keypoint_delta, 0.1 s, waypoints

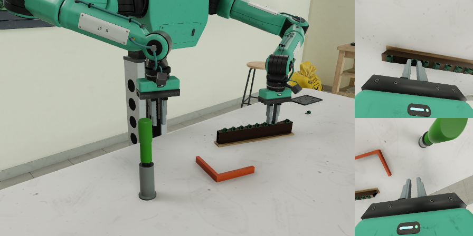R -52 330 822, 0 100 0, -94 0 -34, 15. L 354 434 1089, 0 100 0, -94 0 -34, 15. Base. Camera 500, 0 36 93, 100 0 0

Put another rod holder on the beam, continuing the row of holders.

R500500500500500500500500500 L501503498512500509484500499 B500501500
